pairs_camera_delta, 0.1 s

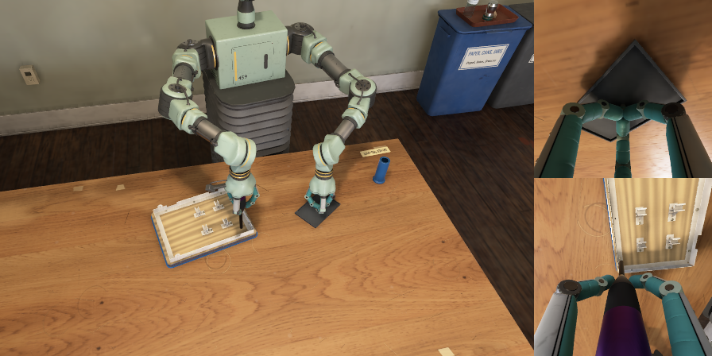R -83 87 1284, -4 67 75, 19 -73 66, 24, tips 0 -22 144, 17 8 144, -17 8 144. L 192 114 1488, -1 82 58, 86 -29 43, 0, tips 0 8 131, 7 -4 131, -6 -4 130. Base. Camera 1165, 2 -68 -73

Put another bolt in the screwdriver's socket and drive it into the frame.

R: position x=+0 y=-1 z=-1 rotation rx=+0.0 ry=+0.0 rz=-0.1 grip=-15 thumb thumb_x=+2 thumb_y=+25 thumb_z=-15 index index_x=-31 index_y=-21 index_z=-28 middle middle_x=+22 middle_y=-14 middle_z=-15 | L: position x=+0 y=-16 z=-18 rotation rx=-0.1 ry=+0.0 rz=+0.0 grip=-1 thumb thumb_x=+0 thumb_y=-2 thumb_z=+0 index index_x=-2 index_y=+1 index_z=-2 middle middle_x=+2 middle_y=+1 middle_z=-1 | base forward=+0 left=+0 turn_left=+0.0
